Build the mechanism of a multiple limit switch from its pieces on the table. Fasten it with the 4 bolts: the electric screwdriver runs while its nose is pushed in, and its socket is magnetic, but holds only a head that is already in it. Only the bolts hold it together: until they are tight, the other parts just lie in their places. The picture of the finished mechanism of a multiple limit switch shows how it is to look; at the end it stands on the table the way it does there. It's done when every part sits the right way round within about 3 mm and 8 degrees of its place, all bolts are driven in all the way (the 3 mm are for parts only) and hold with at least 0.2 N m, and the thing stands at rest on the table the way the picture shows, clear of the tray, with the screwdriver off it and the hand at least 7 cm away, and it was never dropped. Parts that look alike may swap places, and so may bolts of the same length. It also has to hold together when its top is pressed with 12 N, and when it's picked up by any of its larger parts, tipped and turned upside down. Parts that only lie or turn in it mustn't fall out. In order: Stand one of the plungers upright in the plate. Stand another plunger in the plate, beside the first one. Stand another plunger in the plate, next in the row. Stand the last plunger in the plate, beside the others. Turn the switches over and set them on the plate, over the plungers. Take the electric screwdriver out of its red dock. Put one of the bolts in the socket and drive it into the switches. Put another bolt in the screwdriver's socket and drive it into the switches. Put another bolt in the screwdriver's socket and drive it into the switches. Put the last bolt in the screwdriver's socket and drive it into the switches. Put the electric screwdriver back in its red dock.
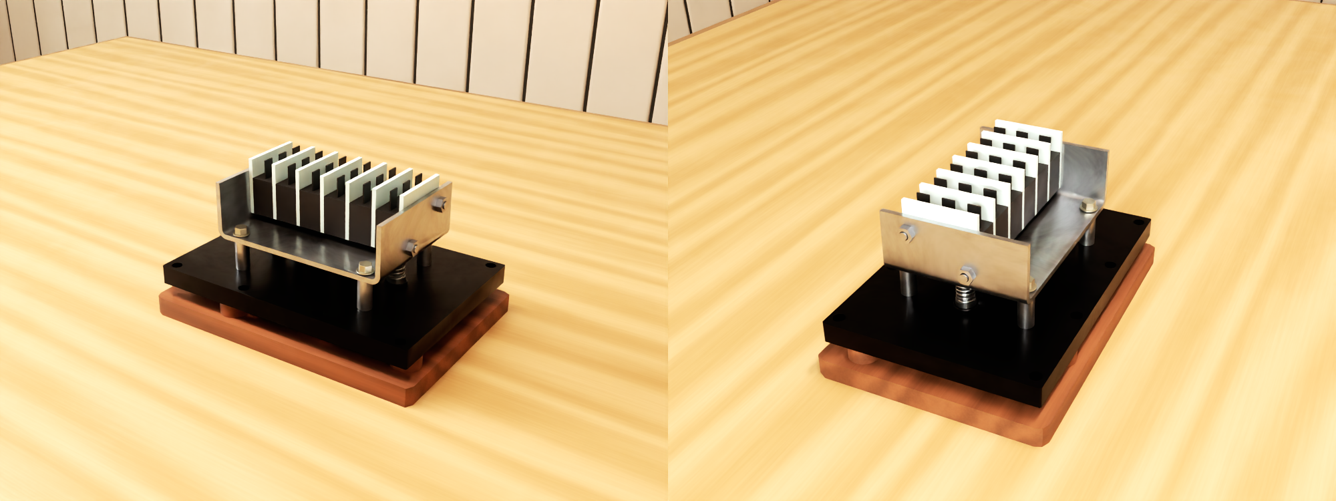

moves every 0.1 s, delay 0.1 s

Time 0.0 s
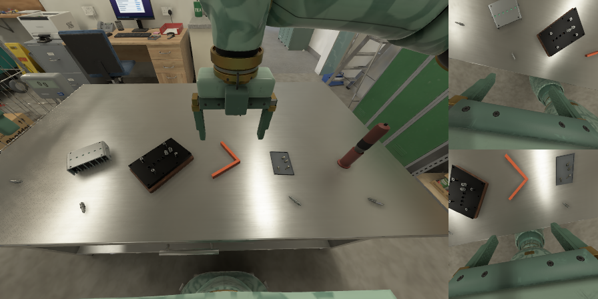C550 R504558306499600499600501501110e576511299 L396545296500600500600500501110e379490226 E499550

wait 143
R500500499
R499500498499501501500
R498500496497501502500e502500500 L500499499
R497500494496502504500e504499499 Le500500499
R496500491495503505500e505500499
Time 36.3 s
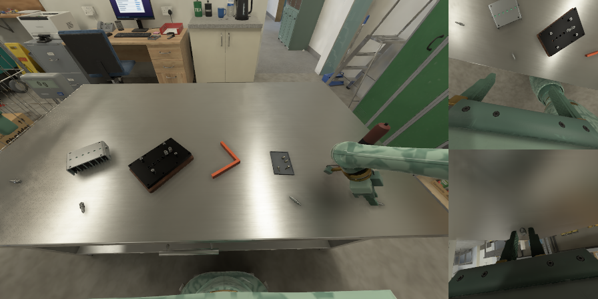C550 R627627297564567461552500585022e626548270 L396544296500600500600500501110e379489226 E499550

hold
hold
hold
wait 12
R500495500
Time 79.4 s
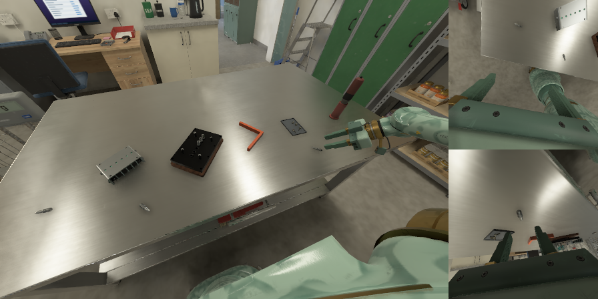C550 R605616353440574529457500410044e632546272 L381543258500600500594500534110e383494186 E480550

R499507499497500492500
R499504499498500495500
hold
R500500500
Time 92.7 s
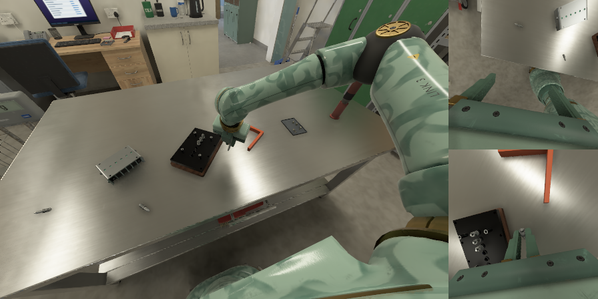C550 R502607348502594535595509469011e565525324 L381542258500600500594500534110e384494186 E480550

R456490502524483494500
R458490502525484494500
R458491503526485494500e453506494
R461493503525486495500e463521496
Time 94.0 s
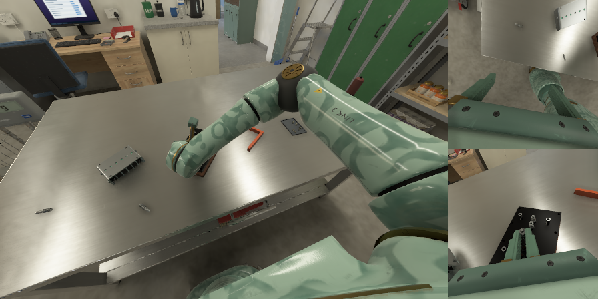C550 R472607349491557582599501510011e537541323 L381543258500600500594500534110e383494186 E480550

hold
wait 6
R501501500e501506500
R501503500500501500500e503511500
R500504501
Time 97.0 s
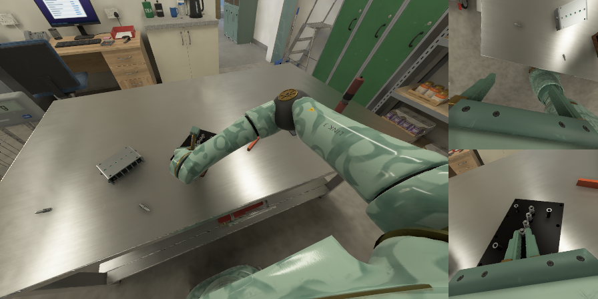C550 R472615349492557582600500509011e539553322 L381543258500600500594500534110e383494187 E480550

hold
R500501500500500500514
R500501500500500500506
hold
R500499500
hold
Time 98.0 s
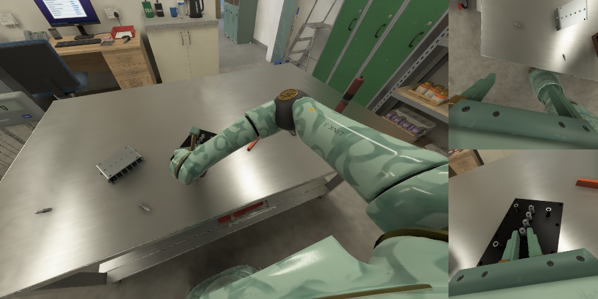C550 R472615348492557582600500509017e539553322 L381543258500600500594500534110e383494186 E480550

R502479486
R502478489
R502482493
R501487496
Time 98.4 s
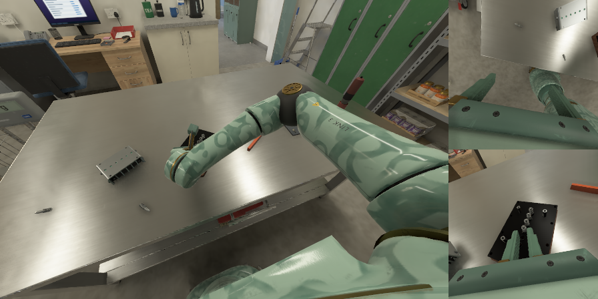C550 R473606342492557581600500509017e540550323 L381543258500600500594500534110e383494186 E480550

R501493498e499493500
hold
hold
hold
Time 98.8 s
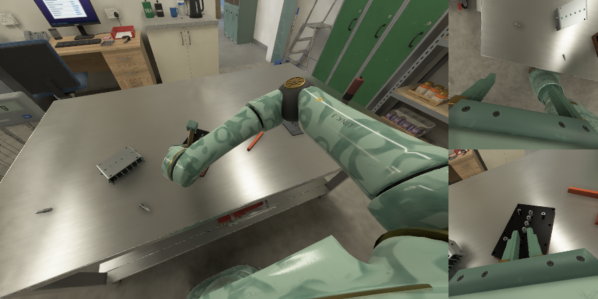C550 R473603341492557582600500509017e540548323 L381543258500600500594500534110e383494187 E480550

R500499500
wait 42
E507500
E530500
E561500
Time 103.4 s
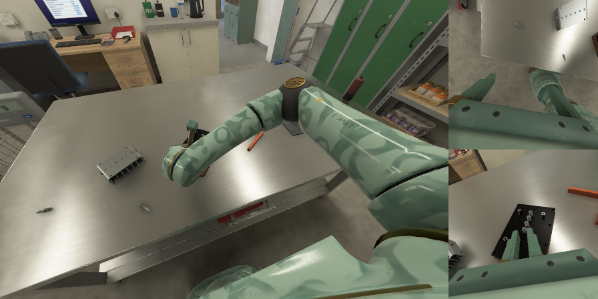C550 R474603341493557582600500509017e540547323 L381543259500600500594500533110e383494187 E480550

E588500
E598500
E587500
E557500
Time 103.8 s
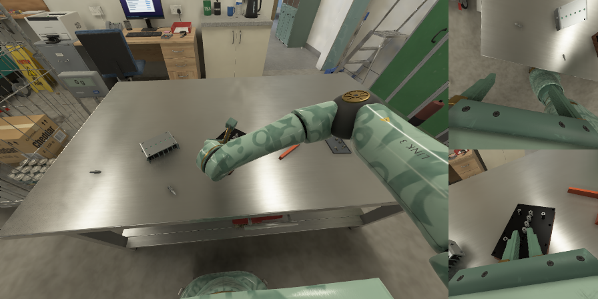C550 R510603344519557580597500477017e567547305 L396543295500600500600500502110e375494226 E499550

hold
hold
hold
hold
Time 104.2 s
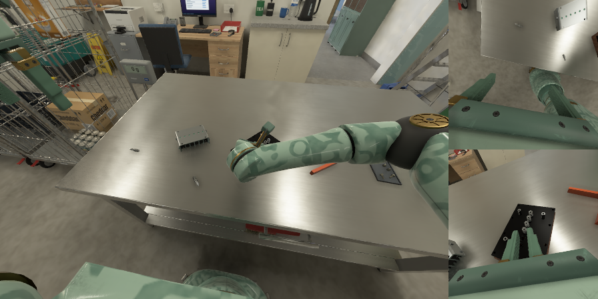C550 R532603340534557575591500458017e581547291 L411543314500600500598500482110e377494250 E510550

hold
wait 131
L500500499500500500460
R503497498499499500500 L496501501501501500460
R508494497498498501500 L490504504501502501461
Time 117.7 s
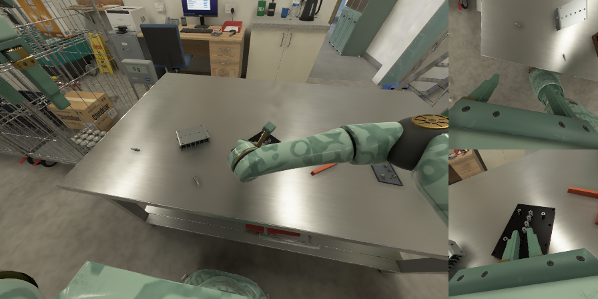C550 R532603340534558574591500458017e581547290 L411543314500600500598500482080e377494251 E510550

R515490494496496502500 L482507506502504501500
R521487490494494503500 L476510508503506501500
R526483487492493503500 L469515510503508502500e483530502
R530480485490493503500 L464520512503509504500
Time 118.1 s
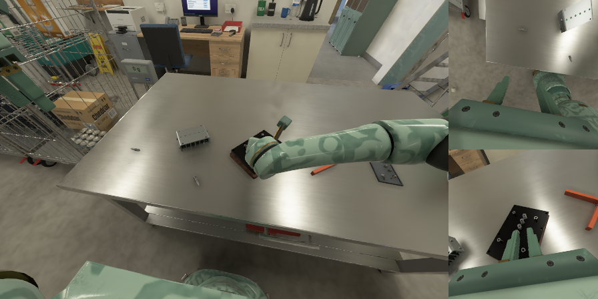C550 R540598336527564572594501465017e591543287 L402547317499600504597502474056e373500251 E510550

R533478484490492503500 L463524514503510504500
R536477484489492503500 L464527514502511505500e486541506
R537478484489492502500 L466530513501512506500
R537478484489491502500 L468532512500513507500
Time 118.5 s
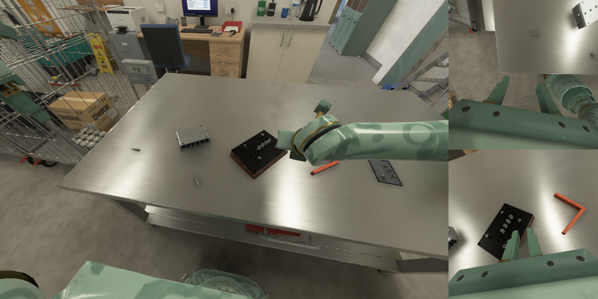C550 R555589329515575564597500477017e611536273 L386559324494600507591508459056e366517253 E510550

R537477484489491502500 L471536512499514507500
R537476484489492502500 L473540512499515508500
R536476484488492501500 L477542513497517509500
R536475485488492500500 L481542514496519509500
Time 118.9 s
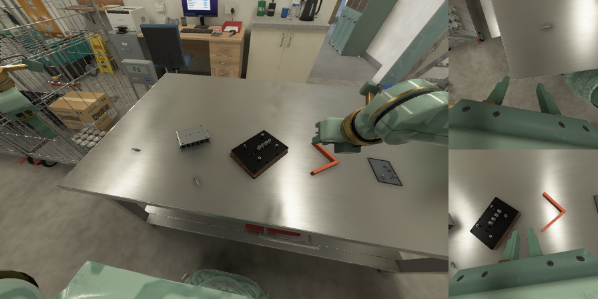C550 R571579322505585552599501490017e626531254 L373575330486599508579516440056e364531256 E510550

R536476485488492500500 L486543516495521510500
R537476483488491500500 L490541517494522511500
R536476482488491500500 L496540518493524512500
R534476483489492499500 L502538520493525514500e514540522
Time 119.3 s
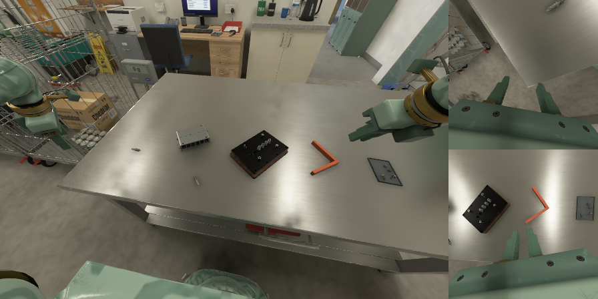C550 R588567314497594535600501505017e633528238 L368596338472596505548518414056e367551265 E510550

R531479486490493499500 L507533523492526514500
R527483488491494499500 L512527526492526514500
R521486491493495499500 L515521527492525515500
R515490493495497499500 L518516527492525516500
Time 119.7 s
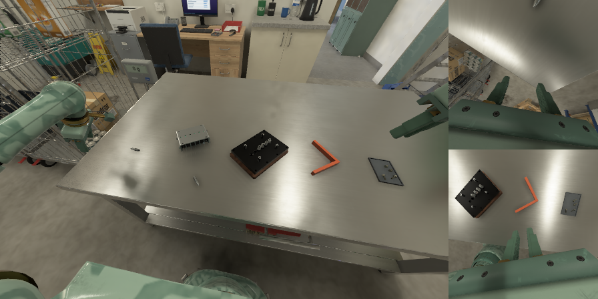C550 R599559309495597524599501514017e633527234 L372607347457590507513514402056e374563273 E510550

R508495496497498499500 L518512524493523514500
L517508520495519512500
L514505516497514510500
L510503512498510507500
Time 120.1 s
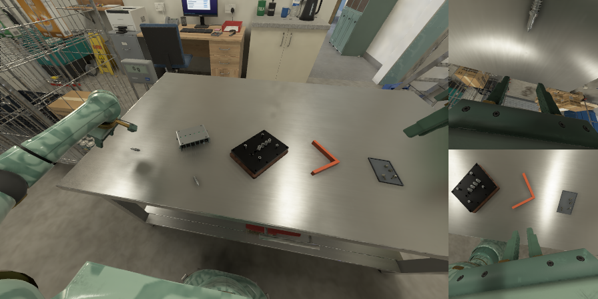C550 R602557307496598520599501517017e633526233 L380612357443581514480503402056e383572282 E510550

R500499500 L505502506499506504500
hold
hold
hold
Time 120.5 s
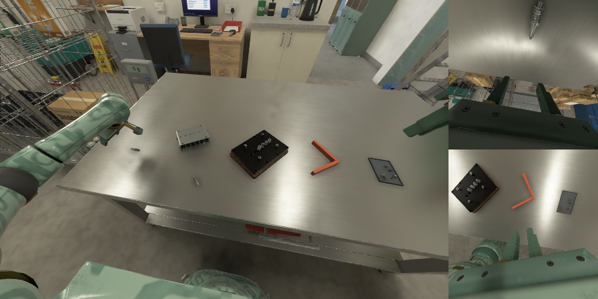C550 R602557308496598520599501517017e633526233 L382613360440578517473500404056e386574284 E510550

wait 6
L500499500
hold
B500497500
B500487500
B500473500
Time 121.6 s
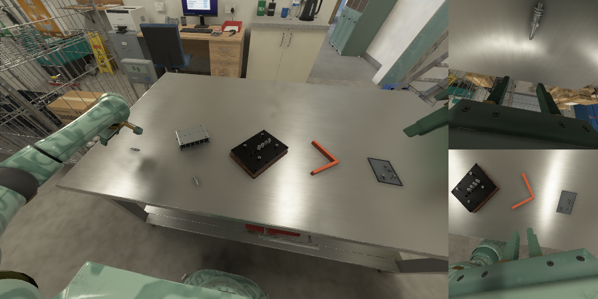C550 R602557308496598520599501517017e633526233 L382613360441579517473500404056e386573284 E510550

B500462500
B500457500
B500459500
B500468500
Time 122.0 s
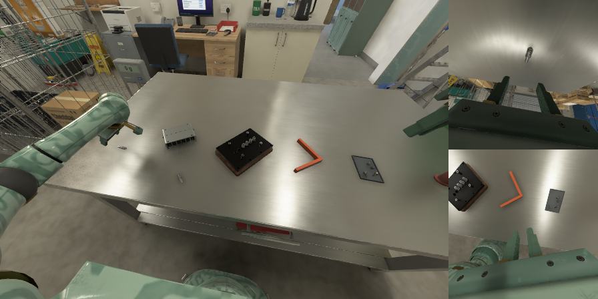C550 R602557308496598520599501517017e631526234 L382613360440578517473500404056e383574285 E510550

B500481500
hold
hold
hold
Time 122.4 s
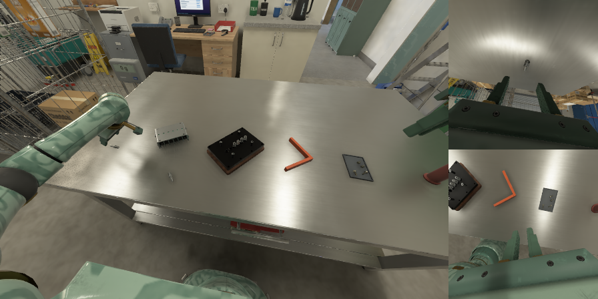C550 R602557308496598520599501517017e633526233 L382613360440578517473500404056e386574284 E510550

hold
hold
hold
hold
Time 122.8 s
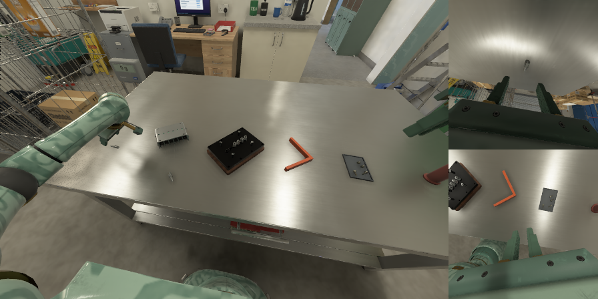C550 R602557308496598520599501517017e633526233 L382613360440578517473500404056e386574284 E510550

hold
hold
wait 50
L500500500500500500491
L500503499
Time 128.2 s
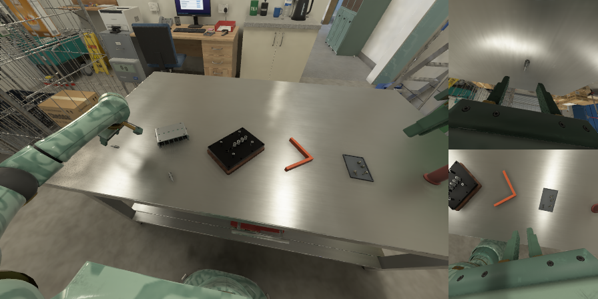C550 R602557308496598520599501517017e633526233 L382613360440578517473500404056e386574284 E510550

L499508499500500500492
L498515498
L498520498500500500491
L499520498
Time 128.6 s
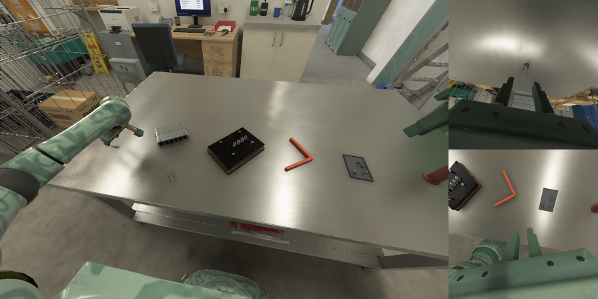C550 R602557308496598520599501517017e633526233 L381617360440578517473500404039e386575284 E510550

L499518499500500500492
L499513500
L500508500
hold
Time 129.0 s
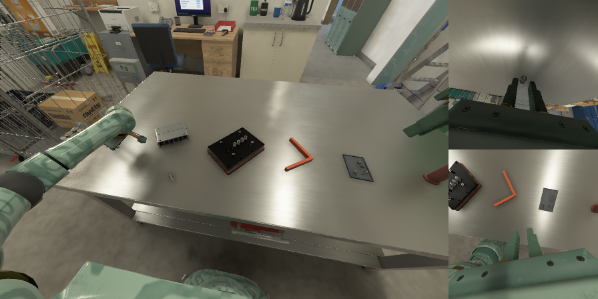C550 R602557308496598520599501517017e633526233 L381625360440578516473500404022e387577283 E510550

hold
L500500499500500500478
hold
hold
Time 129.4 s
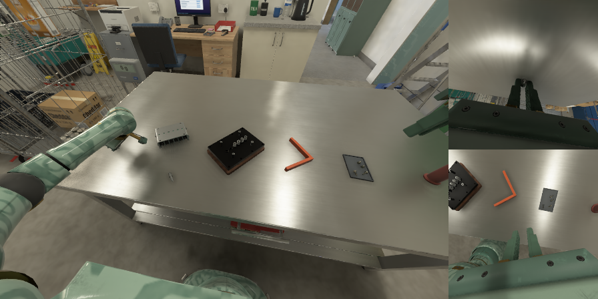C550 R602557308496598520599501517017e633526233 L381626359440578516473500404011e388577283 E510550

L500499500
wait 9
L500498500
L500492500
L502486500500500499500
L512482499499498495500
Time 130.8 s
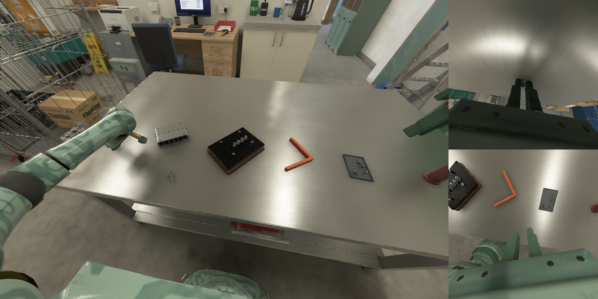C550 R602557308496598520599501517017e633526233 L381624360440579516473500404011e387576283 E510550

L524481498498496491500
L536482496497494487500
L544483494497493484500
L548484494497493483500
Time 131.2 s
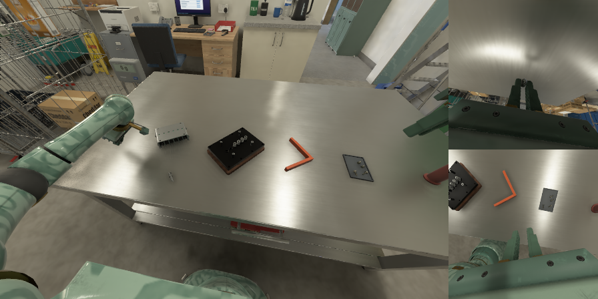C550 R602557308496598520599501517017e633526233 L393616358453587511480501402011e391576287 E510550

L550486495497492482500
L551488494497492481500e504484514
L552488494497492481500
L553488495498492481500
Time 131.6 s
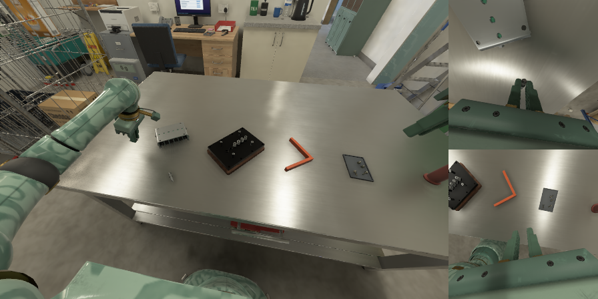C550 R602557308496598520599501517017e633526233 L412611356473596504489501401011e393573291 E510550

L554488496499492480500
L554488495500492480500
L553489494500492480500
L554491494501492480500e511513502
